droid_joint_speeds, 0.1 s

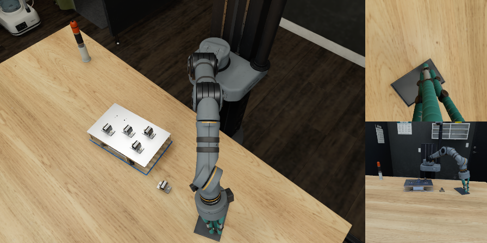R joints -20 -21 57 62 -3 56 -105, 592 452 28, 7 27 -96, 82 53 22, 17. Torso joints 649. Base. Camera 865 542 1080, -42 -38 -83, -67 74 0

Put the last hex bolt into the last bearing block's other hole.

[0.69, -0.43, 0.00, 0.37, 1.50, -0.35, -1.16, 0.86, 0.000, 0.000, 0.000, 0.00]
